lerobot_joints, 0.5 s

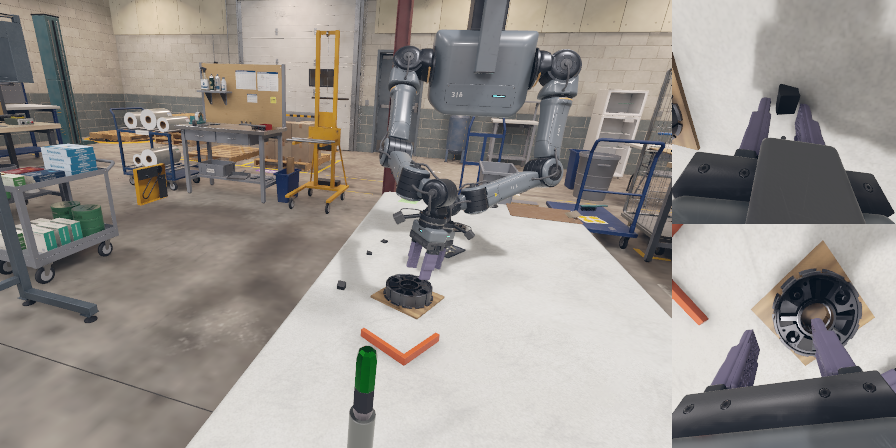R joints 30 3 -16 62 -46 -87 -58, 568 -166 116, 7 -14 -99, -89 -45 0, 60. L joints 15 2 -63 76 -27 -68 -37, 328 -99 19, 16 -11 -98, -79 58 -19, 30. Torso joints 558. Base. Camera 1465 -240 549, -93 -16 -34, -18 98 4
{"right_j1.pos": 30.0, "right_j2.pos": 3.3, "right_j3.pos": -15.6, "right_j4.pos": 61.7, "right_j5.pos": -46.3, "right_j6.pos": -87.1, "right_j7.pos": -58.1, "right_grip.pos": 64, "left_j1.pos": 15.2, "left_j2.pos": 2.4, "left_j3.pos": -62.8, "left_j4.pos": 75.8, "left_j5.pos": -26.6, "left_j6.pos": -68.4, "left_j7.pos": -37.3, "left_grip.pos": 32, "t1.pos": 558.0, "forward.pos": 0.0, "left.pos": 0.0, "turn_left.pos": 0.0}

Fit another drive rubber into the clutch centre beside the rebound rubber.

{"right_j1.pos": 30.0, "right_j2.pos": 3.3, "right_j3.pos": -15.6, "right_j4.pos": 61.7, "right_j5.pos": -46.3, "right_j6.pos": -87.1, "right_j7.pos": -58.1, "right_grip.pos": 64, "left_j1.pos": 15.1, "left_j2.pos": 2.4, "left_j3.pos": -62.6, "left_j4.pos": 76.1, "left_j5.pos": -26.8, "left_j6.pos": -68.6, "left_j7.pos": -37.3, "left_grip.pos": 13, "t1.pos": 558.0, "forward.pos": 0.0, "left.pos": 0.0, "turn_left.pos": 0.0}
